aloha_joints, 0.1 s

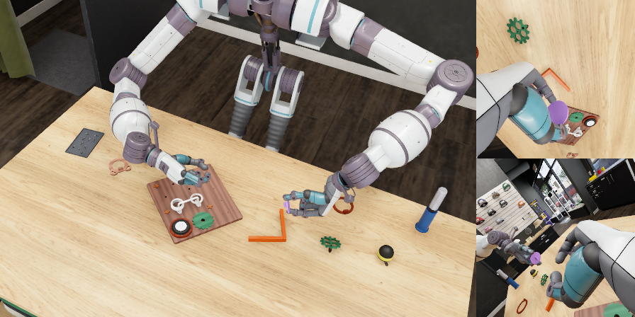R joints 58 32 -48 93 119 -50 3, 637 76 1003, -56 78 -29, 78 61 12, 7, tips 24 38 133, 26 78 135, 8 53 91. L joints 71 81 -68 108 113 -54 123, 611 356 971, 31 -91 -28, 14 -25 96, 31, tips 21 -22 153, 21 -94 155, 9 -54 85. Torso joints 503. Base. Camera 1550 543 2149, -64 -26 -72, -42 90 5
[1.237, 1.421, -1.179, 1.879, 1.966, -0.951, 2.142, 0.26, 0.021, -0.022, 0.153, 0.021, -0.094, 0.155, 0.009, -0.054, 0.085, 1.012, 0.558, -0.837, 1.627, 2.068, -0.867, 0.053, 0.06, 0.024, 0.038, 0.133, 0.026, 0.078, 0.135, 0.008, 0.053, 0.091, 0.503, 0.000, 0.000, 0.000]

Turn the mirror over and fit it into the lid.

[1.195, 1.392, -1.168, 1.945, 1.989, -0.787, 2.180, 0.14, 0.021, -0.026, 0.153, 0.022, -0.090, 0.154, 0.009, -0.054, 0.086, 0.969, 0.491, -0.844, 1.611, 2.059, -0.744, 0.151, 0.07, 0.024, 0.038, 0.134, 0.026, 0.079, 0.136, 0.008, 0.054, 0.093, 0.503, 0.000, 0.000, 0.000]
